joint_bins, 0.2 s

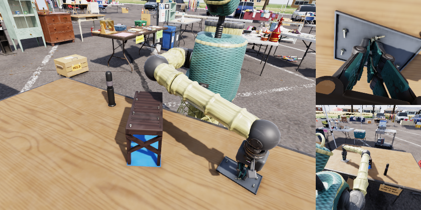R joints 100 -3 79 69 -61 -85 -98, 715 290 26, -25 6 -97, -23 -97 0, 8. Torso joints 431. Base. Camera 1244 162 564, -77 -36 -53, -45 89 5

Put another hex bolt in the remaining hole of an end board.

128 128 128 128 128 128 128 7 128 128 128 128
